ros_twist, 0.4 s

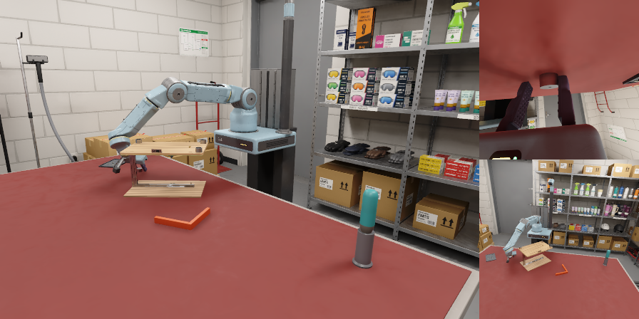R 601 -181 18, -48 -27 -84, 50 -87 0, 40. Base. Camera 1219 1221 450, -66 -71 -26, -73 68 1

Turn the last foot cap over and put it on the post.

twist: {linear: {x: 0.001, y: 0.001, z: -0.001}, angular: {x: 0.00, y: 0.00, z: 0.00}}
gripper: {position: 0.023}
cmd_vel: {linear: {x: 0.000, y: 0.000}, angular: {z: 0.000}}
